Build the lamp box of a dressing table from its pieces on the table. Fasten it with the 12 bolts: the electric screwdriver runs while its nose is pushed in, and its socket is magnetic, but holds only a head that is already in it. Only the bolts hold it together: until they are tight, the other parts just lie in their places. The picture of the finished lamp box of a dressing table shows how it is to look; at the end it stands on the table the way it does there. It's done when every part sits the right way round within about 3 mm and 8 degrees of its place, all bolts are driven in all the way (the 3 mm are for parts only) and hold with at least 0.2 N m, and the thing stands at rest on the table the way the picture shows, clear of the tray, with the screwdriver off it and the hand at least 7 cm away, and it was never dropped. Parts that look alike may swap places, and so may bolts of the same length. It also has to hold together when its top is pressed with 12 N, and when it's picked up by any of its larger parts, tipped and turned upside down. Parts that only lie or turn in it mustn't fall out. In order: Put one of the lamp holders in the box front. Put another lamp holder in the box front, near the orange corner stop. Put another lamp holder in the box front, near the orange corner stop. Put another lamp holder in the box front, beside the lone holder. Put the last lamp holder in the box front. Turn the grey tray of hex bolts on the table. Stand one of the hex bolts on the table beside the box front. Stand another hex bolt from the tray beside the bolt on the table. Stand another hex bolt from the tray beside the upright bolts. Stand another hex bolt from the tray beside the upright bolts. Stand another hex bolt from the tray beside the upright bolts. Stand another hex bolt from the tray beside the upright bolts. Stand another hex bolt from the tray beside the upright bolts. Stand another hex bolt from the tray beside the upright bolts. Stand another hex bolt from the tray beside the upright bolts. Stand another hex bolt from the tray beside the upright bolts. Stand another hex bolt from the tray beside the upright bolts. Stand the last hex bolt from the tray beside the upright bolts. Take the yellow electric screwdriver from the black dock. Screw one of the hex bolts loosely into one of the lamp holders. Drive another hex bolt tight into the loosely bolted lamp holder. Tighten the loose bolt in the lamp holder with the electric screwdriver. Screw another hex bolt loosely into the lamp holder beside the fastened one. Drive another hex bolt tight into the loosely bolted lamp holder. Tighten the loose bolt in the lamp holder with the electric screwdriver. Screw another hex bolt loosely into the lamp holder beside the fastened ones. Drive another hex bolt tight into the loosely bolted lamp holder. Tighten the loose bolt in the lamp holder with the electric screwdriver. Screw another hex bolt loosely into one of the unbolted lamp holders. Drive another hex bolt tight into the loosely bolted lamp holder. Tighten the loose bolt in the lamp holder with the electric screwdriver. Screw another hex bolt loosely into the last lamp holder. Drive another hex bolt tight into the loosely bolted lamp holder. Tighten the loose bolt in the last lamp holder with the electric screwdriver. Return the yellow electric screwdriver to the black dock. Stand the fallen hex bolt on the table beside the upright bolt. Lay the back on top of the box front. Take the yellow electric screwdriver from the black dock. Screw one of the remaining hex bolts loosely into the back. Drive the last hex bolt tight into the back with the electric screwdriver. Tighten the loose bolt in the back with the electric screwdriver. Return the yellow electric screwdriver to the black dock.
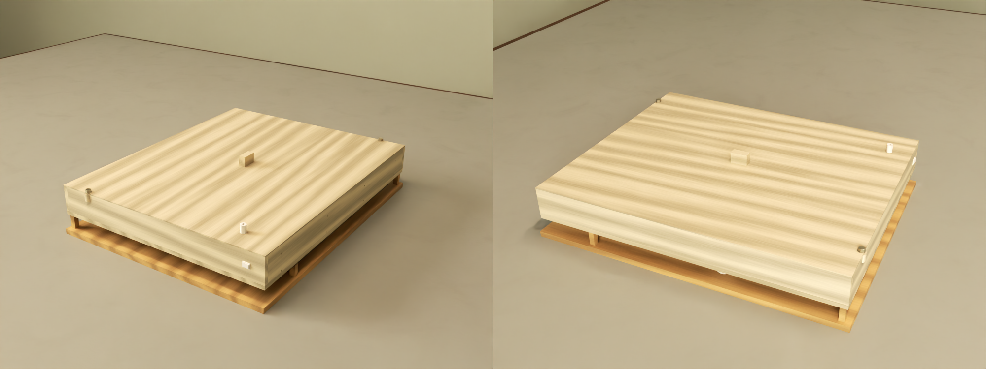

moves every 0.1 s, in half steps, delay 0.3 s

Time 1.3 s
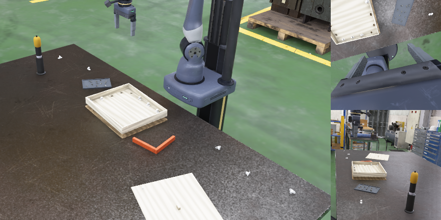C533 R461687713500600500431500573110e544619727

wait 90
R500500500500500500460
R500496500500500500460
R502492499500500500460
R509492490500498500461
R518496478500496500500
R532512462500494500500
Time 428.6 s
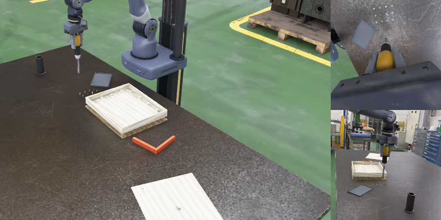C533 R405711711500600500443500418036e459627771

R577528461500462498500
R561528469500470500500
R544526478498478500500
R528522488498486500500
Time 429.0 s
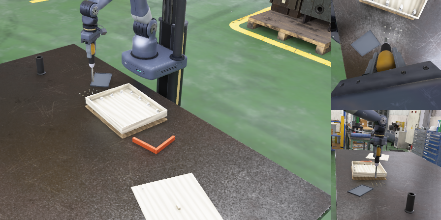C533 R424717701500600500472500404036e465626768

R514518493500492500500
R507512498
R504506501
R501502502
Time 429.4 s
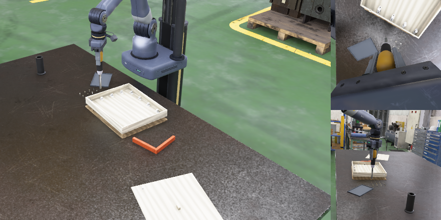C533 R433723696500600500487500401036e467627764

hold
hold
hold
hold
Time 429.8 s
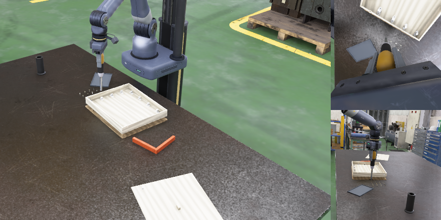C533 R434725695500600500488500401036e467627763

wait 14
R502500500
R506506499
R509514498500498500500
R506520499
R501522502
R500516502
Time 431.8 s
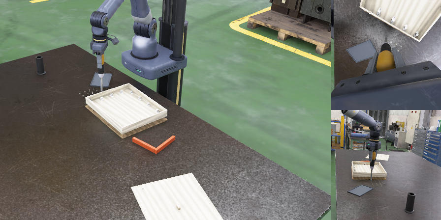C533 R434727695500600500488500401036e467628762

R500508502
hold
hold
hold
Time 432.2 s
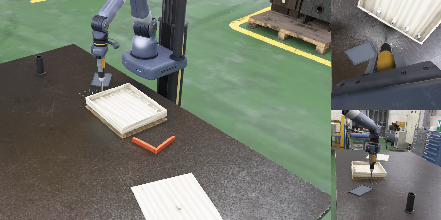C533 R435731695500600500489500401036e466629760

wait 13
R501492502
R501484502
R500478502
R500478502
R495482503
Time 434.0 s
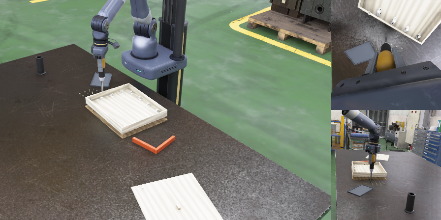C533 R435730695500600500489500401036e466629760

R488490505
R486494509
R487496509
R492498506
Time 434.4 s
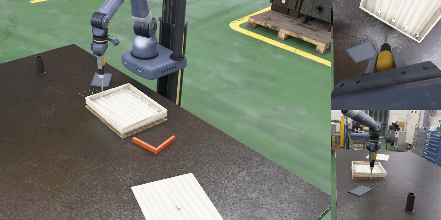C533 R434727695500600500489500401036e467628762

R497500503
R500502502
R500502502
R500502502
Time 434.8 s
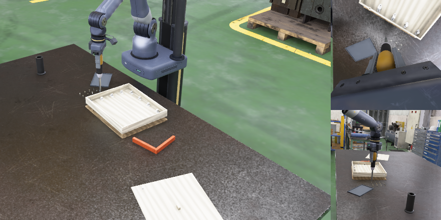C533 R432727696500600500489500401036e466628762

hold
hold
hold
hold
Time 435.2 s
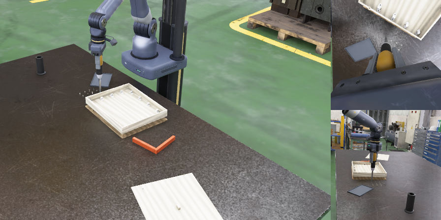C533 R432728696500600500489500401036e466628762

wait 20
R500500500
R498504500500502500500
R500504500500512500500
R501500502500528500500
R501500504498548500500
R501500504498566500500
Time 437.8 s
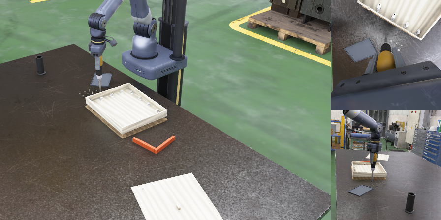C533 R432729696500600500487500401036e465628761

R501500502500576500500
R501500502502580499500
R500500502500582498500
R500500502500586500500
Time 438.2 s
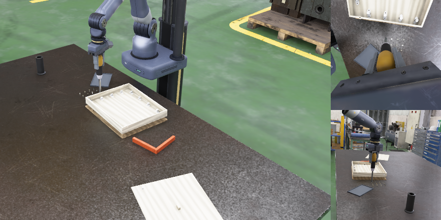C533 R432729696500600499449499414036e466628762

R500500502500588500500
R498500500500586500500
R498500500500586500500
R500498500500586500500
